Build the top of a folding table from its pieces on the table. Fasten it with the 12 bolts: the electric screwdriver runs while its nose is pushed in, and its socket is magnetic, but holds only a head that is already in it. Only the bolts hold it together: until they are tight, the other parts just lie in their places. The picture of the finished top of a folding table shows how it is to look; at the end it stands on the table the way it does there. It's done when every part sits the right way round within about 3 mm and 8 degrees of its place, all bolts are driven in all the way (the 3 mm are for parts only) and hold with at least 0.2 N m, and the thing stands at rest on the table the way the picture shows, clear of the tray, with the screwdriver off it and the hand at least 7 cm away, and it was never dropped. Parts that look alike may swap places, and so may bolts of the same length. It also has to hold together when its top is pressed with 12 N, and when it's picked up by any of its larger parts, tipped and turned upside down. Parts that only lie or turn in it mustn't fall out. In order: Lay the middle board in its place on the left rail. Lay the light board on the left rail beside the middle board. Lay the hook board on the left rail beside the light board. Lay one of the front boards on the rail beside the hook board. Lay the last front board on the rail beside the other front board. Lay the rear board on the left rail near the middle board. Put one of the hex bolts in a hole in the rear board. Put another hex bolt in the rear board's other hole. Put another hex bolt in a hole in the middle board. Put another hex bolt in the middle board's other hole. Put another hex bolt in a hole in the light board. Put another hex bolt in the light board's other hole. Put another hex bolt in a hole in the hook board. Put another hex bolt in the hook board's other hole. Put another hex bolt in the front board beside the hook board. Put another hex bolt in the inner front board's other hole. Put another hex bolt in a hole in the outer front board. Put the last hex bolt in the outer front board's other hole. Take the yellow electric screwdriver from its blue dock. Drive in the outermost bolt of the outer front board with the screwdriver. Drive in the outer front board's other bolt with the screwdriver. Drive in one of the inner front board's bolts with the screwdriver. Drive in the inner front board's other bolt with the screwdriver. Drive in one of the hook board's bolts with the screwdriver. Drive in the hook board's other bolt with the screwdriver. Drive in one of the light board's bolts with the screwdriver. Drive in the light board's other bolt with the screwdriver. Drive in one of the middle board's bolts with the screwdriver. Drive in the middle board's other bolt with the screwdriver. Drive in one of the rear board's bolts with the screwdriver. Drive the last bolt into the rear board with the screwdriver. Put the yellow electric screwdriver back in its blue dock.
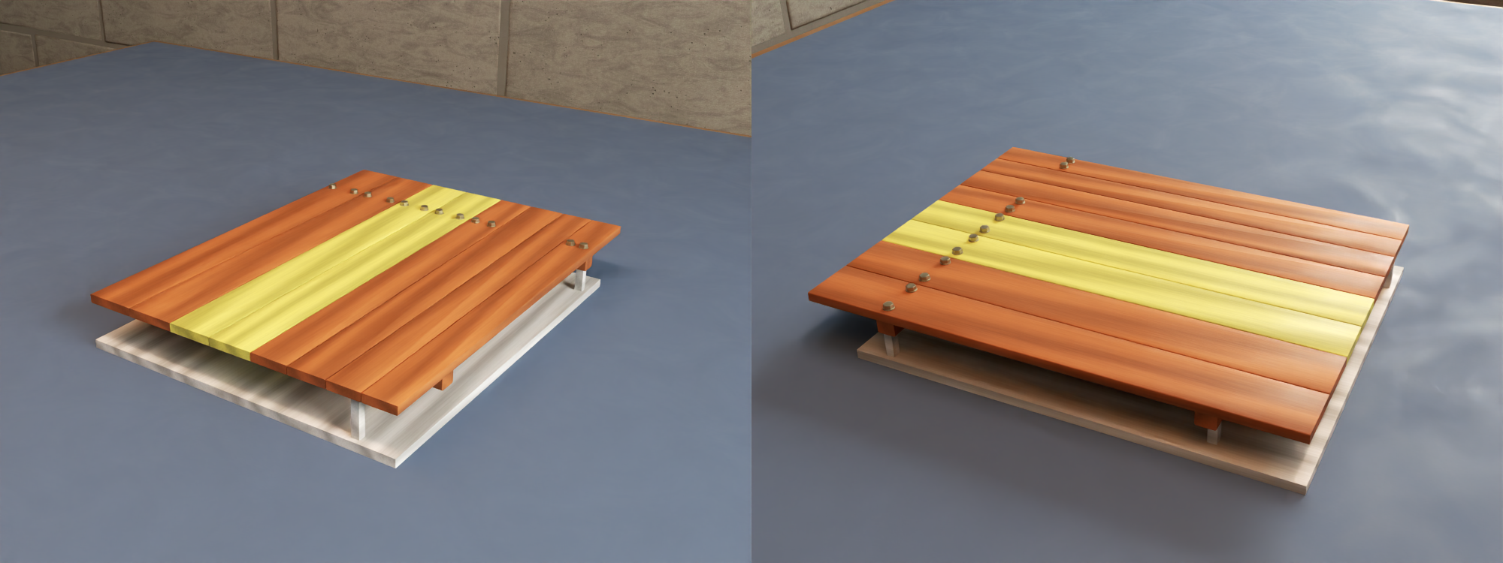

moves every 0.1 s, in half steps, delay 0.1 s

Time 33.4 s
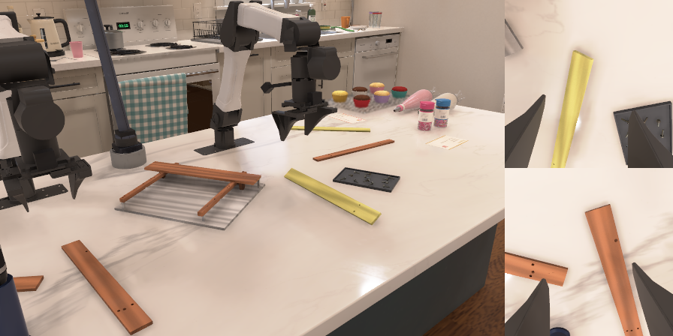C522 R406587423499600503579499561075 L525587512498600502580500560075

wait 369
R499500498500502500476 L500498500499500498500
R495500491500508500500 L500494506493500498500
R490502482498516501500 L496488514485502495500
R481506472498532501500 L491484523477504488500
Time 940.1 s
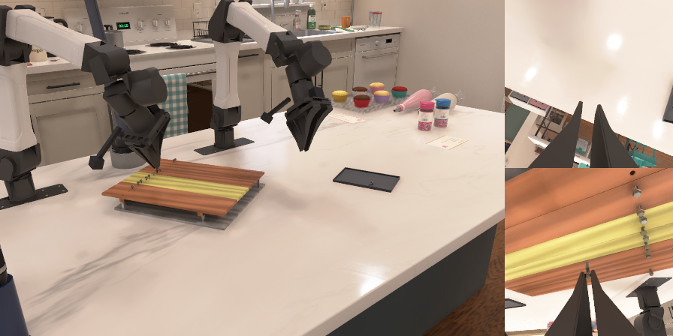C522 R440593477530585544416502554006 L531593492515585450569527567013

R439524484490504513500 L582530491522432505500
R460522490492502509500 L581534496521432500500
R476522497495502507500 L582536498520432496500
R487518498 L581538502519434492500
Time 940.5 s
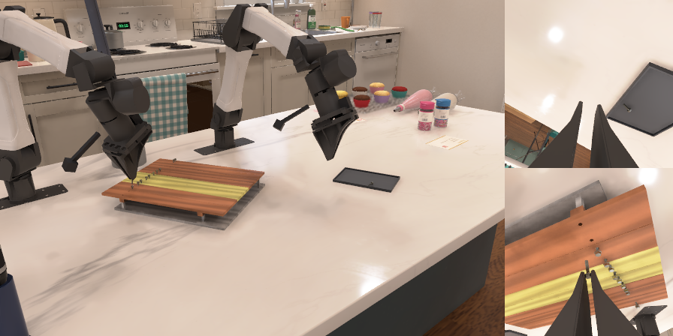C522 R428598474523590536417498556006 L547598490530592474531516594013

L583540505518436490500
R499502498500500500500 L576536509515442487500
L569534512513448484500
L559528513511454482500
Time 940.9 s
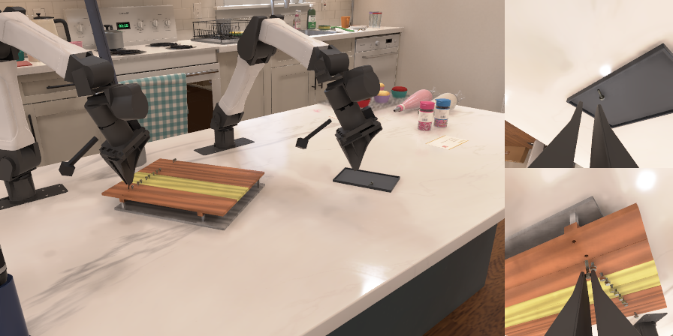C522 R426601474521591536418497556006 L564606491542591504485502599013

L550524512508462485500
L540518510507472486500
L528512508504480489500
L518508503
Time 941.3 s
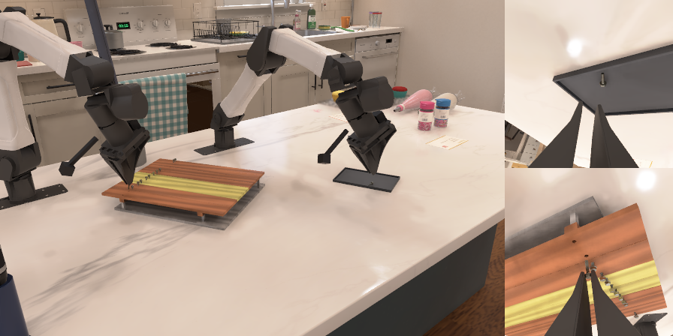C522 R426601474521591536418497556006 L571610493547586519464499593013

L510508502500494497500
hold
hold
hold
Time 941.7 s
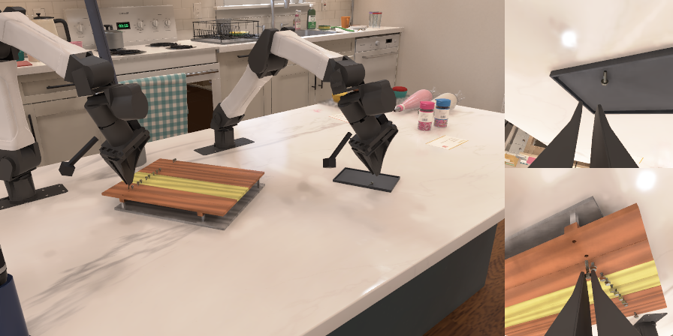C522 R426601474521591536418497556006 L574610493549584521459501591013

hold
hold
hold
hold
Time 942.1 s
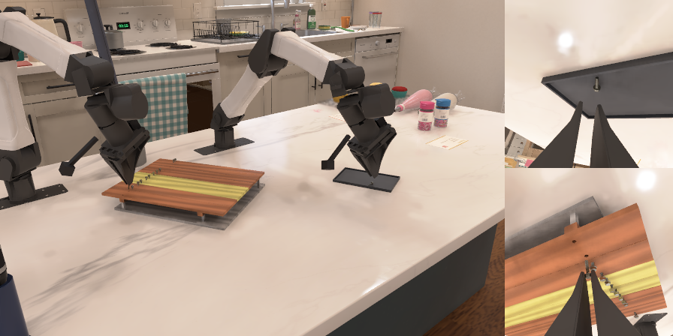C522 R426601474521591536418497556006 L574609493549584521459501591013

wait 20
R502498499502500496500 L500518506
R502498499505500493500 L500522506501498502500
R499500498508500491500 L500526506500496503500
R497504500506500492500 L497528505501496504500
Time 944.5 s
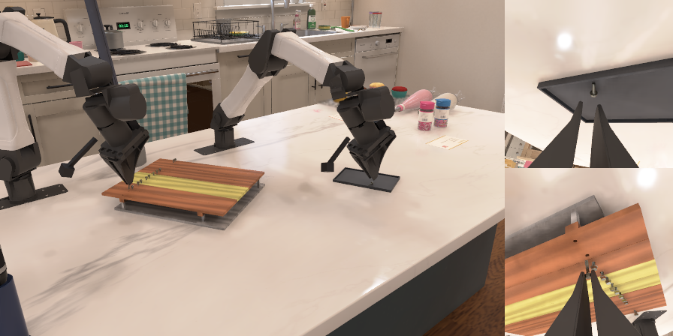C522 R427601474524589538417498556006 L574612493549585521459501591013

R497506500505500496500 L498520504
R500508500 L500518503501498502500
R500506500503500500500 L497520503
R500504500
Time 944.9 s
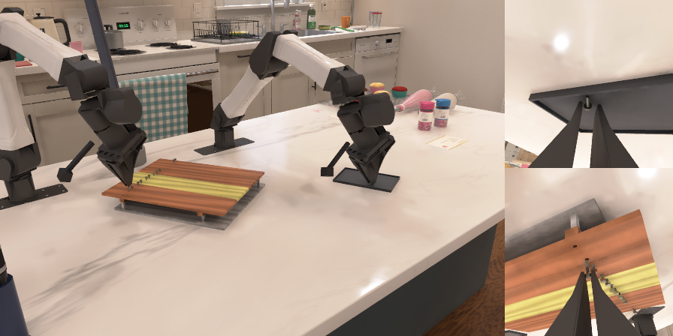C522 R426602473526588540417498556006 L573614494548585522458500591013

R501504502501500502500
R504502505 L497522505
R501498504499500498500
R497496503
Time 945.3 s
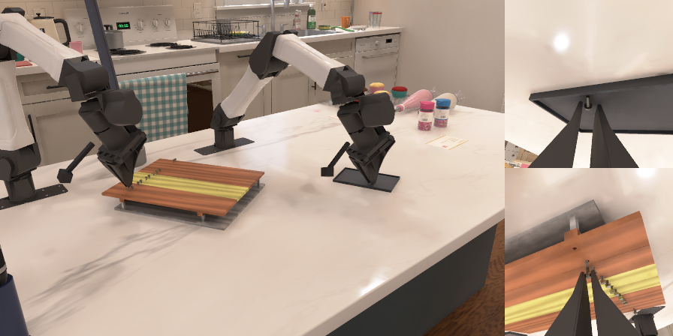C522 R426602474525588540417498556006 L573614494548585522458500591013

R493496501
R493498498500500500500 L498520504
R497500497501500502500
R502502496
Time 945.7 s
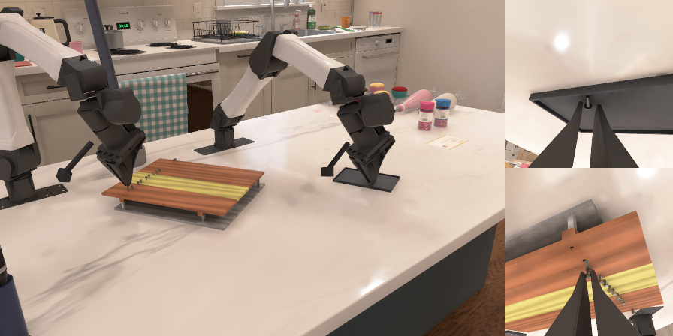C522 R426602474526588540417498556006 L573614494548585522458500591013

R503500500500500500500
R504498505500500497500
R503498500505500493500
R502498499512500490500
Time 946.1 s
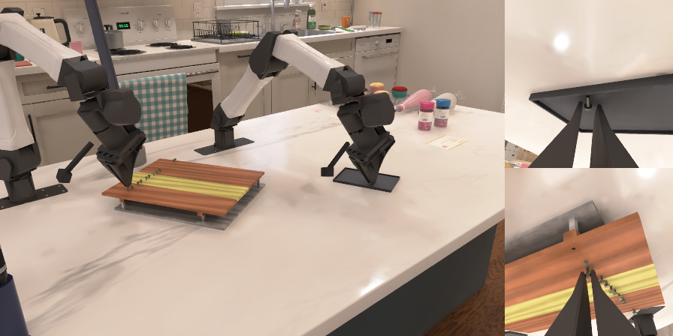C522 R426602474527587541418498557006 L573614494548585522458500591013

R500500500515500487500
R502500499517502486500
R502500499517502486500
R502500499517502486500
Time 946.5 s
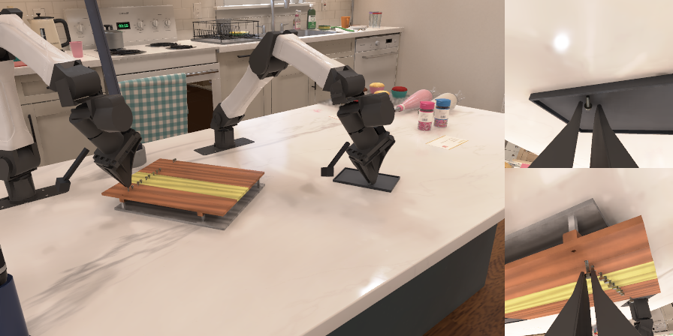C522 R426602474534579550418499557006 L573614494548585522458500591013

R500504500
R500510500506500498500
hold
hold
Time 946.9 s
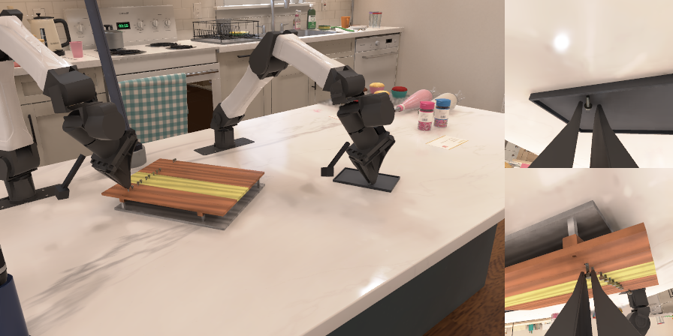C522 R426603474536576554418498557006 L573614494548585522458500591013

hold
hold
hold
hold
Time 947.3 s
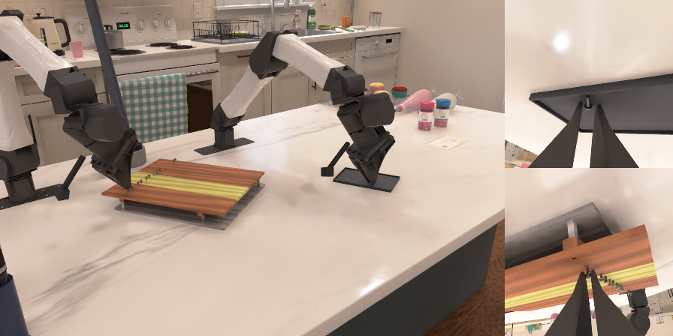C522 R426603474536576554418498557006 L573614494548585522458500591013

hold
hold
hold
hold
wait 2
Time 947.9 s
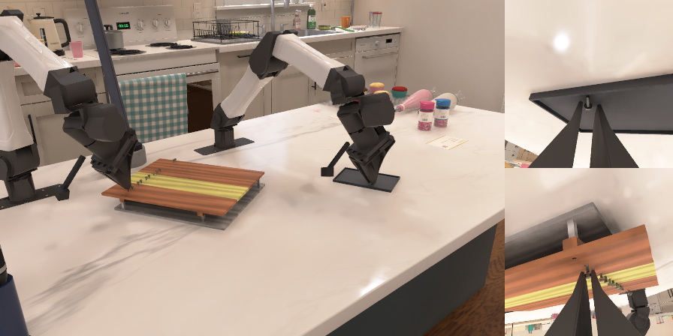C522 R426603474536576554418498557006 L573614494548585522458500591013

hold
hold
hold
R500502500
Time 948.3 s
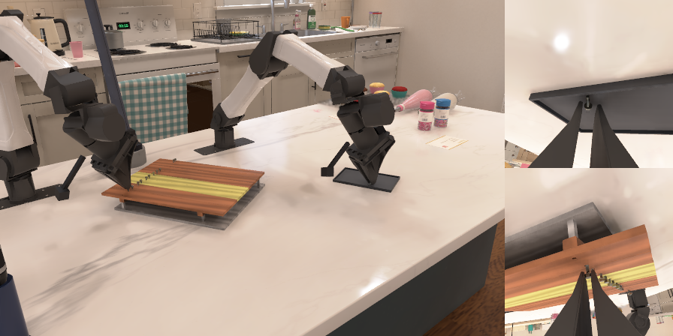C522 R426603474536576554418498557006 L573614494548585522458500591013

R501500502 L498516504
R500498500500500500514 L498514504
R500498500502502499504 L500512503
L501512504
